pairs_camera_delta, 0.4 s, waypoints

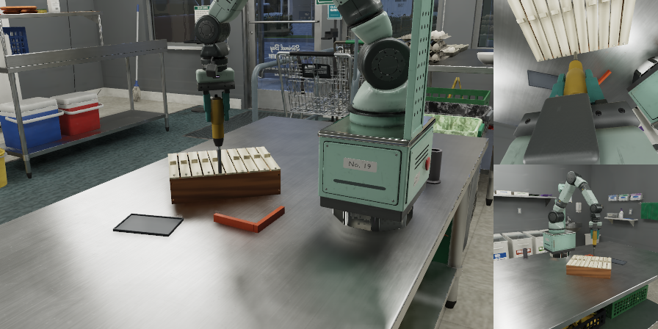R -78 -129 1279, 3 95 32, 99 -8 15, 37. Camera 513, -3 -95 -31

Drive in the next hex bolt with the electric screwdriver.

position x=-23 y=+1 z=-3 rotation rx=+1.4 ry=+2.5 rz=-7.9 grip=-37
